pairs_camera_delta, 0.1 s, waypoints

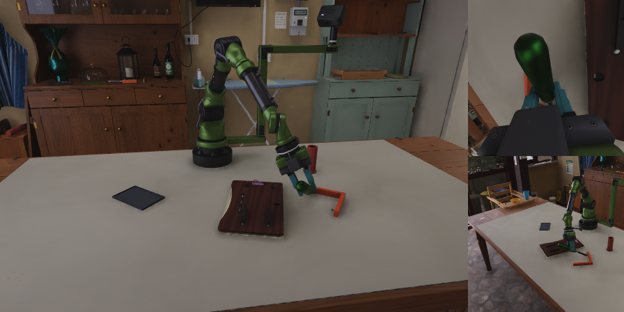R 219 98 949, 44 88 18, -88 38 29, 33. Camera 507, 0 -93 -36

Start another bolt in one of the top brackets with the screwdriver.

position x=+0 y=+0 z=-1 rotation rx=-0.1 ry=+0.0 rz=-0.7 grip=-33
